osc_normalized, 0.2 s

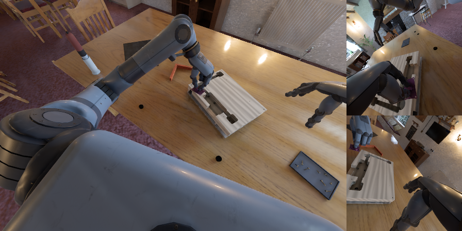R 453 -300 194, -1 0 -100, 94 34 -1, 96, tips 17 -13 122, 29 106 123, 6 107 125, -18 107 121. L 483 46 130, -6 0 -100, 4 100 -1, 0, tips 17 -36 123, 24 -55 125, 6 -44 70, -13 -40 63. Base. Head 21 62. Camera 110 23 528, 44 17 -88, 36 -93 0

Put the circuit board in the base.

[0.000, 0.000, 0.000, 0.000, 0.000, 0.000, -1.00, 0.000, 0.000, 0.000, 0.000, 0.000, 0.000, 0.000, 0.000, 0.000, 0.000, 0.000, 0.000, 0.037, -0.202, -0.014, 0.006, -0.041, -0.186, 0.99, 0.000, 0.000, 0.000, 0.000, 0.000, 0.000, 0.000, 0.000, 0.000, 0.000, 0.000, 0.000, 0.000, 0.000, 0.000, 0.000, 0.000]
